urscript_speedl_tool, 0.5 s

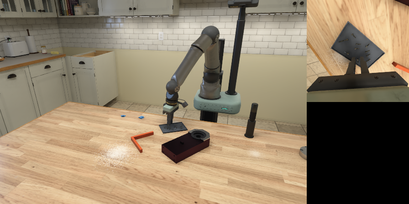R 89 577 1073, -6 100 4, -55 0 -84, 13. Base. Camera 608, -1 38 92, 100 2 0

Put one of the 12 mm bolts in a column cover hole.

speedl(in_tool([0.000, -0.001, 0.013, -0.01, 0.00, 0.02]), a=5)
rq_move(224)
set_base([0.000, 0.000, 0.000])
